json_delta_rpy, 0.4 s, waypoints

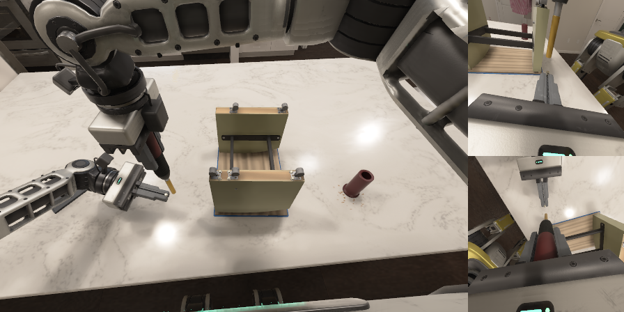R 340 125 1024, 0 0 -100, 99 -14 0, 30. L 349 159 846, -25 -95 -19, -96 27 -6, 2. Base. Head -4 53. Camera 114 -5 1307, 60 -4 -80, -7 -100 0

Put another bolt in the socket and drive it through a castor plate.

{"right": {"position": {"x": -0.2, "y": -0.1, "z": 0.9}, "grip": 0.18}, "left": {"position": {"x": -5.8, "y": -20.8, "z": 9.1}, "rotation": {"roll": -0.2, "pitch": 3.5, "yaw": 1.0}, "grip": 0.00}, "base": {"forward": 0.1, "left": 0.0, "turn_left": 0.0}, "head": {"pan": 0.0, "tilt": -0.1}}
